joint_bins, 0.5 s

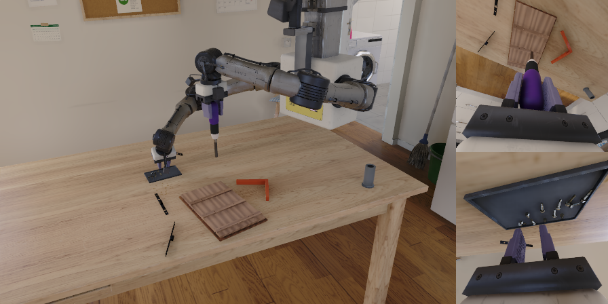R joints 77 34 -94 69 64 -98 -41, 614 -341 45, -11 -49 -87, 98 -21 0, 28. L joints 106 14 -85 73 103 -103 -27, 571 28 368, 0 0 -100, -100 -3 0, 35. Torso joints 418. Base. Camera 1201 984 763, -52 -73 -43, -80 60 -4

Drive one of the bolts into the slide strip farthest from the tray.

128 128 128 128 128 128 128 22 128 127 128 124 127 127 126 4 128 128 128 128
